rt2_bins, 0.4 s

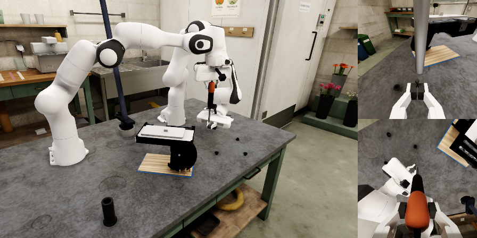R 439 278 363, 1 0 -100, -34 -94 -1, 34. L 437 293 128, 34 -92 -22, -94 -34 -1, 2. Camera 1133 -550 649, -69 60 -41, 65 76 2

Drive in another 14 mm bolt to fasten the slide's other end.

0 129 130 115 128 128 128 178 128 128 129 128 128 128 255
